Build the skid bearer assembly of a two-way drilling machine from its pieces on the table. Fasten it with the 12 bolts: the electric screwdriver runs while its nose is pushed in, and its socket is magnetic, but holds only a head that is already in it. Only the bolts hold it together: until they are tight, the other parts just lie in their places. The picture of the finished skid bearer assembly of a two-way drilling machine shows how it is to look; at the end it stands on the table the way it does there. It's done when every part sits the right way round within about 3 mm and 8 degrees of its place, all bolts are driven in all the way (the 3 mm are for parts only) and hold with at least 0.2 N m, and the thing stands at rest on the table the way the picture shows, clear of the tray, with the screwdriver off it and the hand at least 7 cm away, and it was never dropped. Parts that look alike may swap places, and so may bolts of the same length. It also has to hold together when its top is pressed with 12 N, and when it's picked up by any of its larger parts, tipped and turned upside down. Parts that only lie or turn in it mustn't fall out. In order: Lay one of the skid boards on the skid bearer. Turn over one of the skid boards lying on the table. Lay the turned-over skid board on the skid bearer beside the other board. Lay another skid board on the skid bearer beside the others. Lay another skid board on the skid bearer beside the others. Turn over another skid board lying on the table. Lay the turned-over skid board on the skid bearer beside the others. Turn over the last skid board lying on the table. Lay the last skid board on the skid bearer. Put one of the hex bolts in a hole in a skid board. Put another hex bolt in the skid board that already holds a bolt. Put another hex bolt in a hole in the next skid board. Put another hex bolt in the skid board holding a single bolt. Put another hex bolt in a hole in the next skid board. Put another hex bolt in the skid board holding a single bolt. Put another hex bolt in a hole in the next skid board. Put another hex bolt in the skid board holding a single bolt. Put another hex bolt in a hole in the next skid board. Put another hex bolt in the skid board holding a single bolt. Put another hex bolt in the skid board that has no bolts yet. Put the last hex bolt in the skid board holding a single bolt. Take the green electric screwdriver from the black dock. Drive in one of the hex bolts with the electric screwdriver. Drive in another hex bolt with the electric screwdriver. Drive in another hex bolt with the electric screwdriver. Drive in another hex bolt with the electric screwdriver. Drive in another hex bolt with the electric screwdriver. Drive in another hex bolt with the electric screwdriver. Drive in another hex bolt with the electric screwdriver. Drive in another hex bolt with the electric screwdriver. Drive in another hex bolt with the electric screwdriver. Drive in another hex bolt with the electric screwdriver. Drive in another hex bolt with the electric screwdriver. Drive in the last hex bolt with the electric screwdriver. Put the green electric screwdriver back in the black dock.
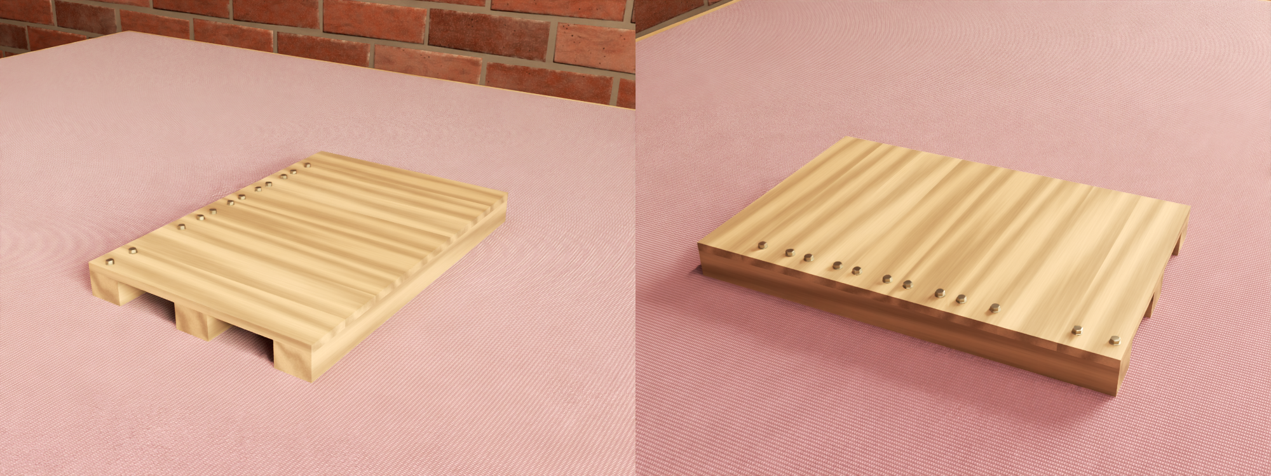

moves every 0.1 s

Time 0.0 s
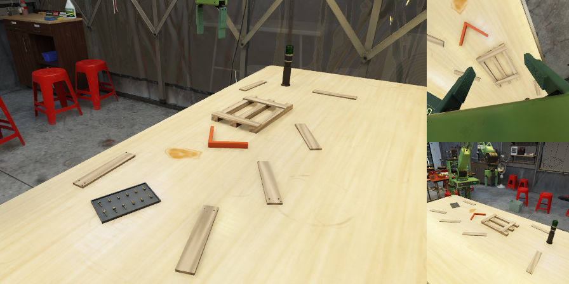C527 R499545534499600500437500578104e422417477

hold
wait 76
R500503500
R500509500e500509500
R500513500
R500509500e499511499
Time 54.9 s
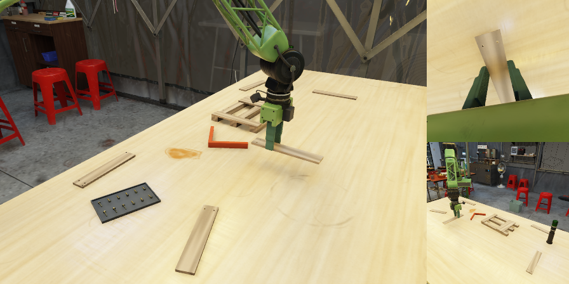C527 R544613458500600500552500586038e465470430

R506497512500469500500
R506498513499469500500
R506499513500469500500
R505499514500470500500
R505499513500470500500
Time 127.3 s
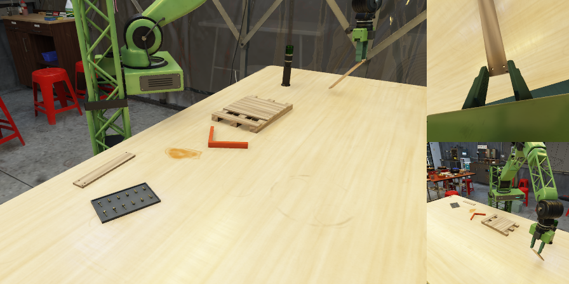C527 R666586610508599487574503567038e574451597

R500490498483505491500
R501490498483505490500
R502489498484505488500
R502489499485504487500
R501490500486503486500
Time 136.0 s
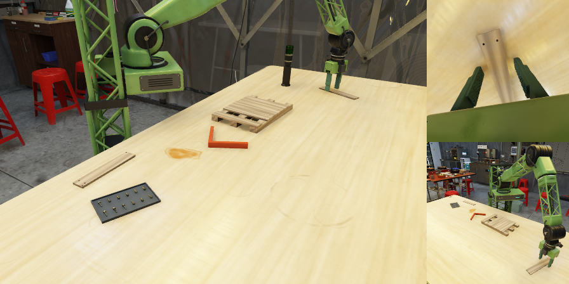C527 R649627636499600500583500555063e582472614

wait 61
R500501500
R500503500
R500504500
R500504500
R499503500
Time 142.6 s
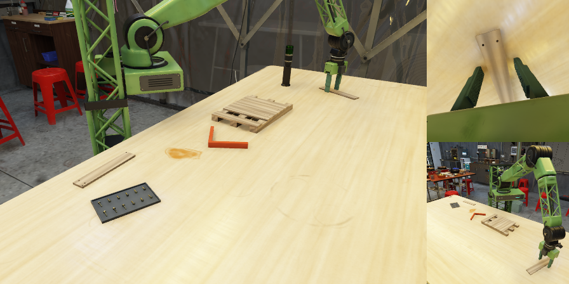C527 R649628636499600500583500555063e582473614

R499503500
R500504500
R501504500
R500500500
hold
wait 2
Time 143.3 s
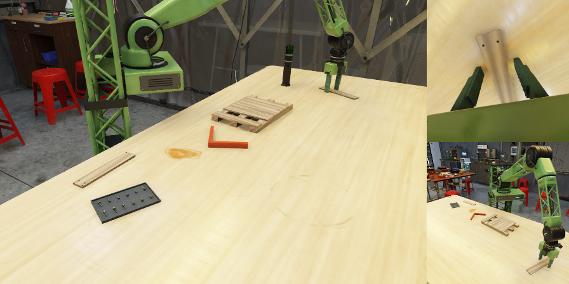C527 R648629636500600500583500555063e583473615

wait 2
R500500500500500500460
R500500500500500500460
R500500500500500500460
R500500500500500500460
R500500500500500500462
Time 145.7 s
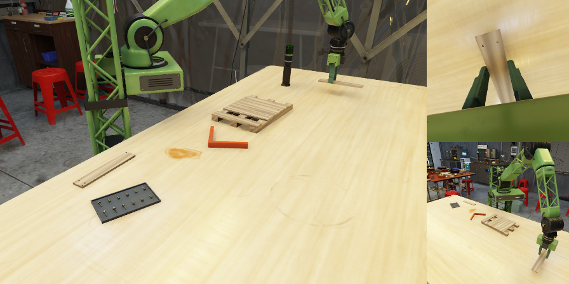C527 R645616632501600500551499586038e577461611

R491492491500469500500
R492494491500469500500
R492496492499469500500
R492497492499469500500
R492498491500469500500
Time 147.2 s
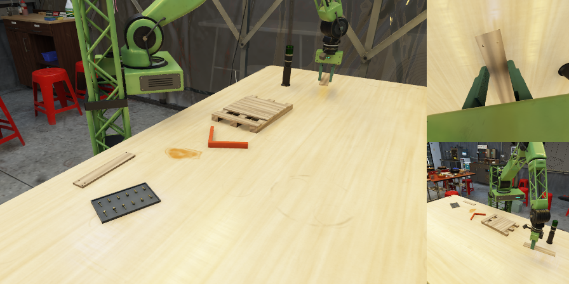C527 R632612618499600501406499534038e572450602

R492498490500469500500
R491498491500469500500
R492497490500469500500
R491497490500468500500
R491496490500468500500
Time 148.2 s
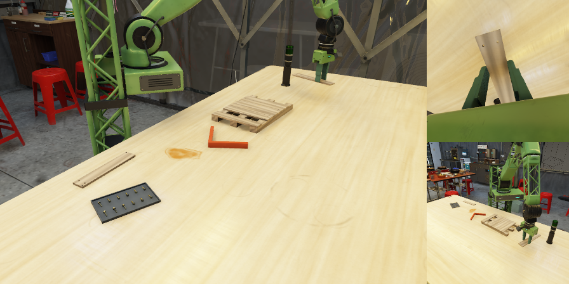C527 R624608609499600501424500435038e569444596

hold
R500500500500500500500
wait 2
B497497501
B492493502
B485487504
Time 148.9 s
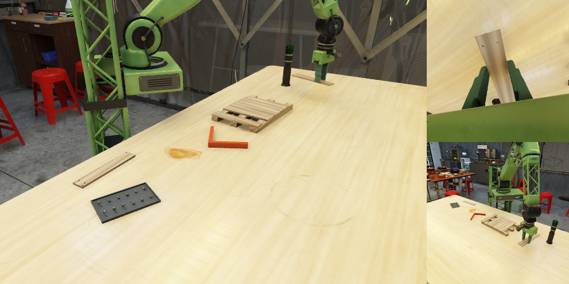C527 R623609608499600501425500434038e568444595

B480481506
R500500500 B474476508
B468473509
B463469511
B459465512
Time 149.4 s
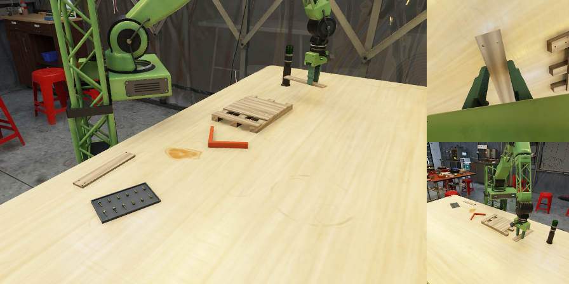C527 R611608598499600501427500432038e556444583

B455462513
B452459514
B449458515
B445457516
B443457516
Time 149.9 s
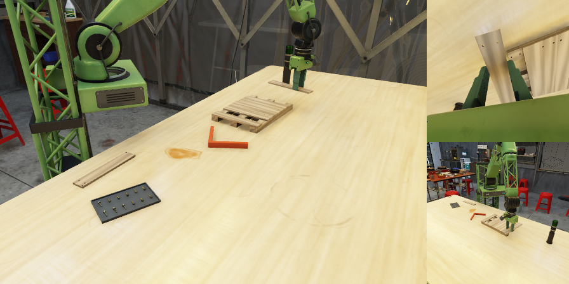C527 R589609579499600501431500428038e536444561

B443457516
B443457516
B443459516
B443461515
B446463514
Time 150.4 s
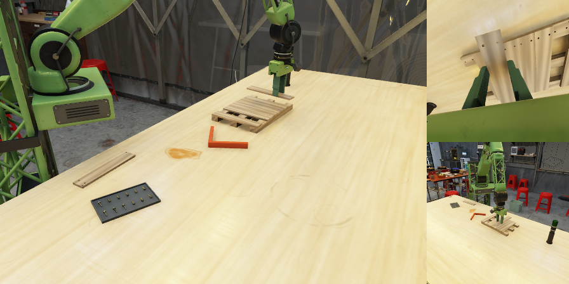C527 R565608558499600501435500424038e512444537

B449465514
B452469513
B456473512
B461476510
B467480508
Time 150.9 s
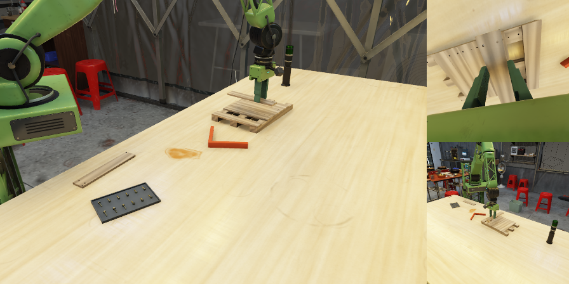C527 R545608542499600501439500421038e494444518

B473484507
B480487506
B486491504
B492496502
hold
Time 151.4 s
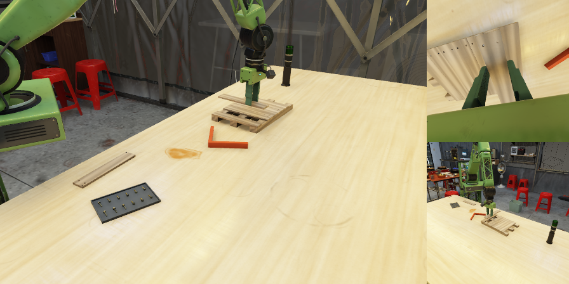C527 R538608535499600501440500420038e486444511

hold
hold
hold
hold
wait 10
R500504499499500501500
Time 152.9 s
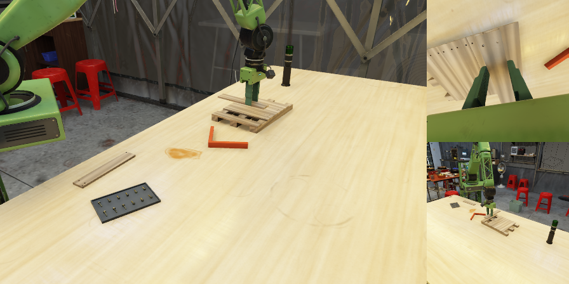C527 R538609536499600501440500420038e486444511

R500513498496500502500
R499519498495500503500
R499521499495500503500
R500518498497500502500
R500515499
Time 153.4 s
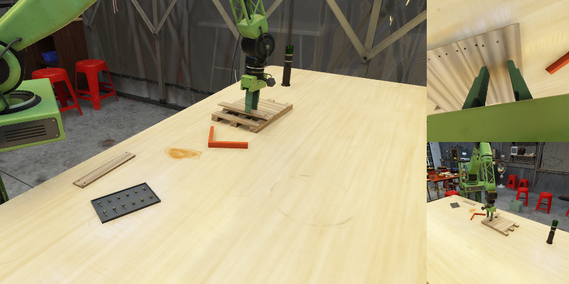C527 R537617535494600494440492420038e491452515

R500510500
hold
hold
hold
hold
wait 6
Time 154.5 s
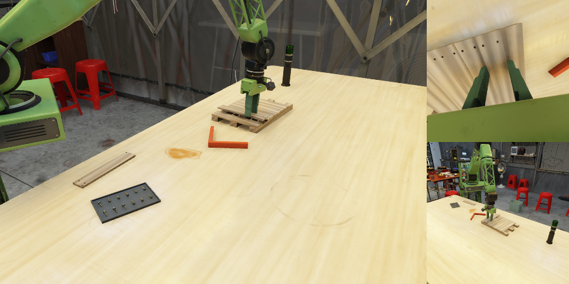C527 R537620535494600494440492420038e492454515

R499502500499499501500
R499503500
R500504500
R500503500
R500503500
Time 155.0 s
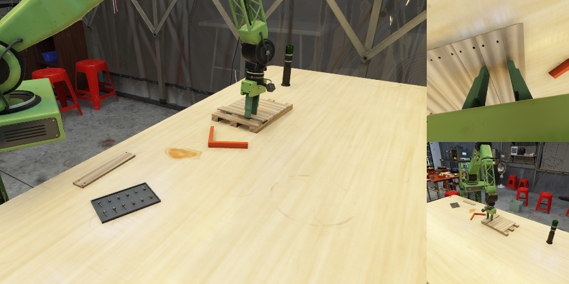C527 R537621534494600493441490420038e493455516

R500503500
R500504500
R500504500
R500500500
hold
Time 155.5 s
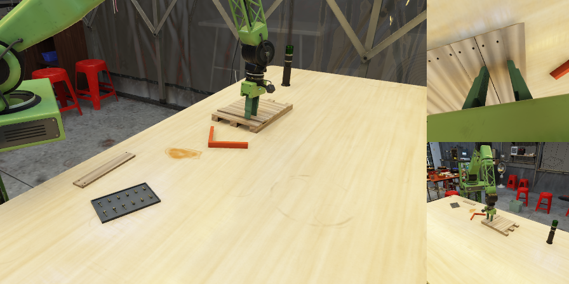C527 R537622534494600493441490420038e493456516

hold
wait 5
R501500501
R501500502
R501500502
R501500501501500500500
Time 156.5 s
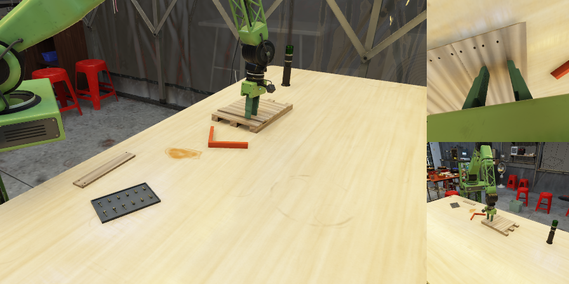C527 R538622535494600493441490420038e493456516

R501500501502500499500
R501500501503500498500
R501501501503500498500
R501501501503500498500
R500502501503500497500
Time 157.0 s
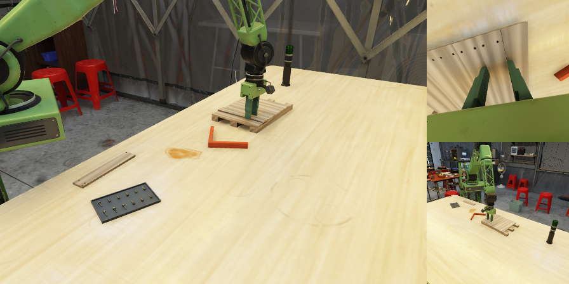C527 R538623535496600497440496420038e493455515

R500502500503500498500
hold
hold
hold
hold
R500500500500500500515
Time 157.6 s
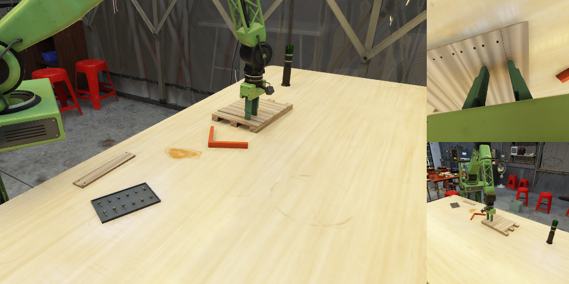C527 R538623535498600500440499420038e493455514

R500500501500500500508
hold
hold
hold
R500500500
hold
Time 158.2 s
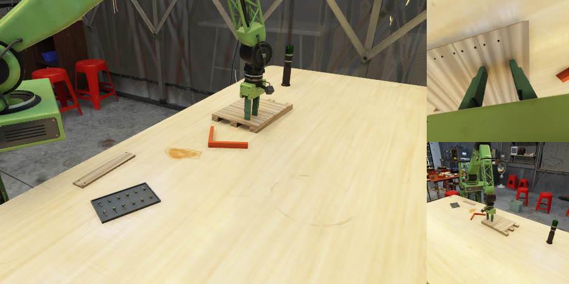C527 R538623536498600500440499420046e493454514

R500498500
R500496500
R500491500
R500490500
R500493500
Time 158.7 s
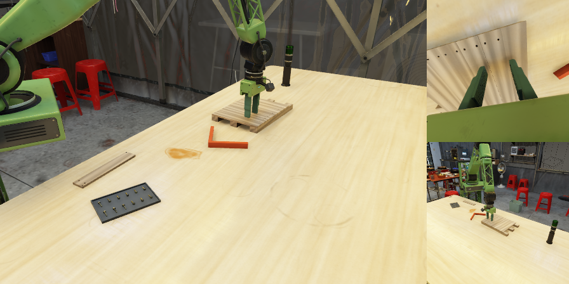C527 R538619536498600500440499420046e492452514

hold
hold
hold
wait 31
R499494500
R498484502
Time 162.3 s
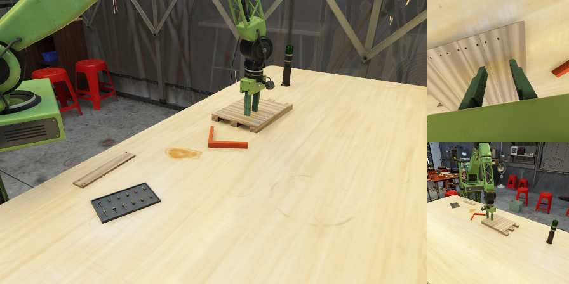C527 R538617536498600500440499420046e491451514

R492480505498506502500
R484486509495517506500
R480492512492524508500
R478494514490526508500
R476495514488526507500
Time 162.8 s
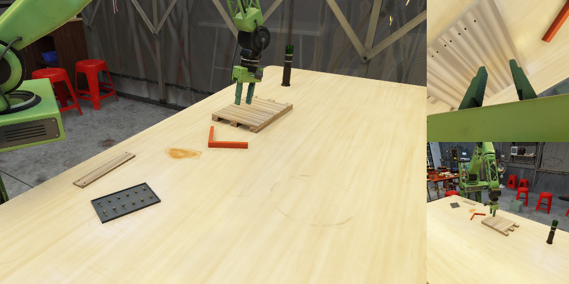C527 R528611541486598490417483447046e486448519

R476496514487526506500
R477495514485525504500
R476495514484524503500
R477495514483524502500
R477495513483523500500
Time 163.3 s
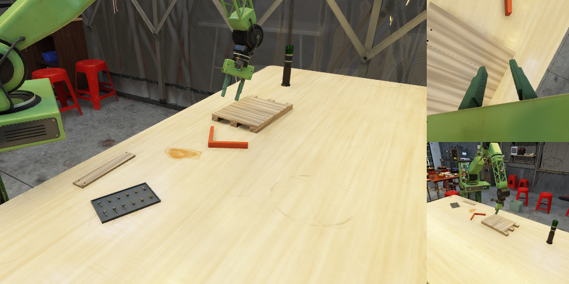C527 R516608548472592472405469496046e482451531

R478494512482522499500
R478493512480522497500
R479495513479521496500
R478495513479520495500
R479495512479518494500
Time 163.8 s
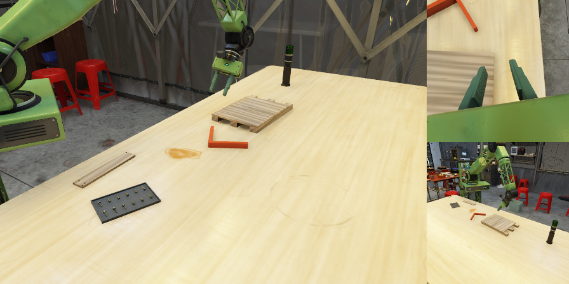C527 R504605555463580452411484542046e477457544

R480494511479517492500
R484495508484512493500
R492498503492506497500
R499499500
R501500500
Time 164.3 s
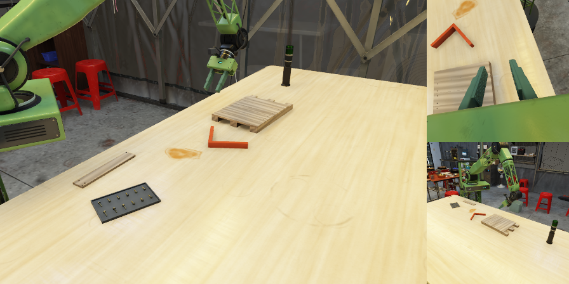C527 R499603557461573443417500556046e474461551

hold
hold
B495497500
B488493501
B480488502
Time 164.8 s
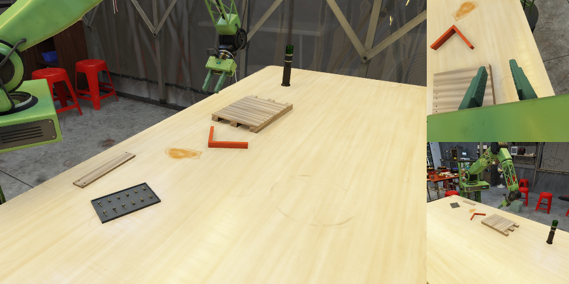C527 R497603554461573443417500556046e473461549

B472484502
B465480502
B458476503
B453474504
B448471504
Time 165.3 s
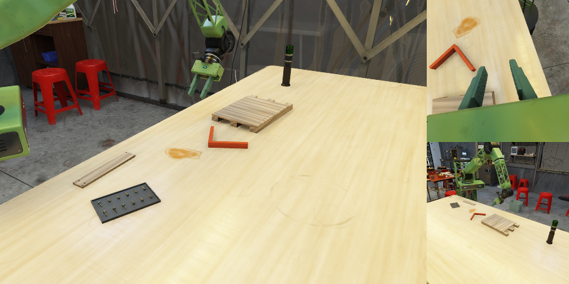C527 R482603536462573443416500555046e460461532

B444469504
B441467504
B439466505
B438466505
B439467505
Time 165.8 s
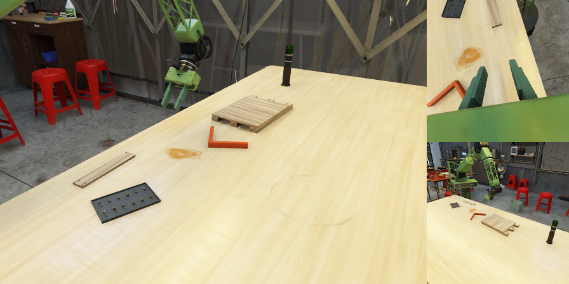C527 R461603506463573442416500554046e438461503

B440468505
B443469504
B446471504
B451475504
B456477504
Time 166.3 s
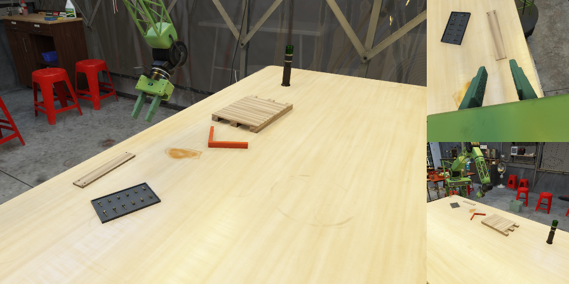C527 R441603481464573442415500552046e419461476

B463480503
B469484502
B477489501
B485493501
B493496500
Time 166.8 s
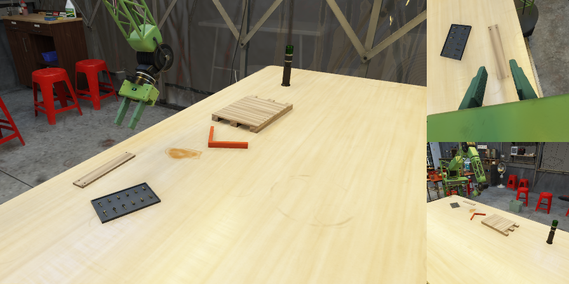C527 R433603469464573441414500552046e409461462

hold
hold
hold
hold
hold
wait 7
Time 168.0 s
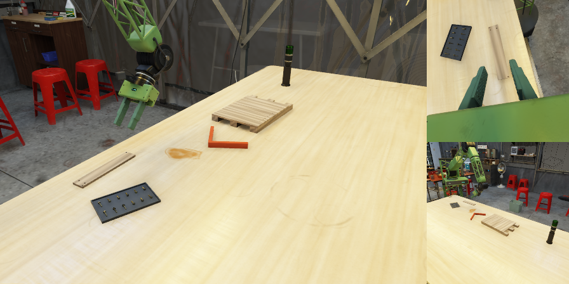C527 R433603469464573441414500552046e409461462

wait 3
R500502500
R500511501
R501521501
R502529501
R502532501
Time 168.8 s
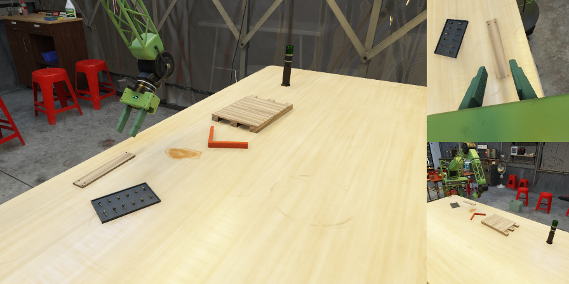C527 R434611469464573441414500552046e411467464

R501530501
R500525501
R500519501
R501515500
hold
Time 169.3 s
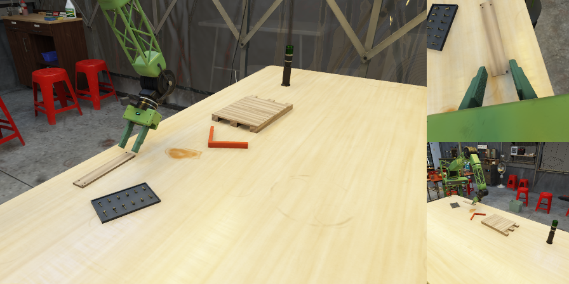C527 R434623470464572441414500552046e415477468

R500501500
hold
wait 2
R500500500
hold
R500502500
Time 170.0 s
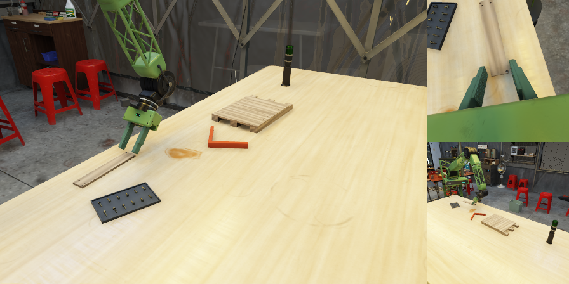C527 R434624470464573441414500552046e415477468

R500504499
R499505498
R499504499
R500504500
R500504500
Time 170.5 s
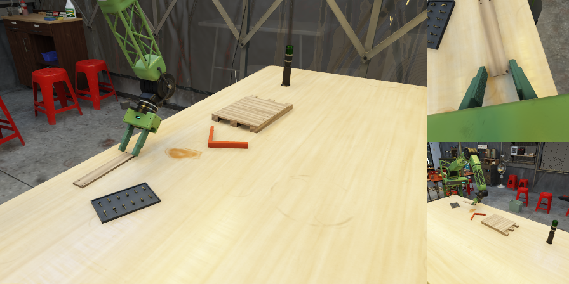C527 R434626469464573441414500552046e415479468

R500504500
R500503500
R500504500
R500504500
R500500500
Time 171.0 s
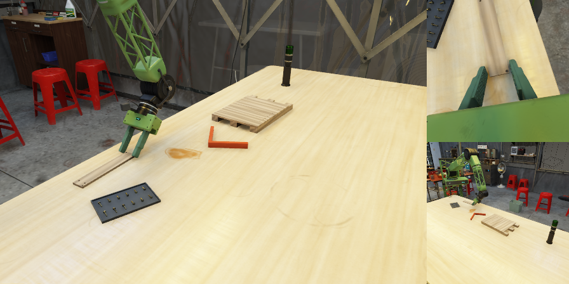C527 R434627469464573441414500552046e416480469

hold
hold
hold
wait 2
R500500500500500500489
hold
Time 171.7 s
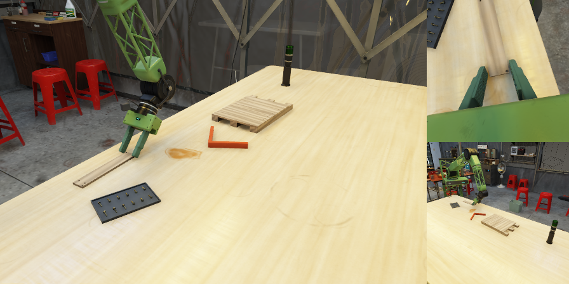C527 R434627469464573441414500552039e415480468

hold
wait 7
R500499500
R500490500501499500500
R499478499502499499500
R499471499506496497500
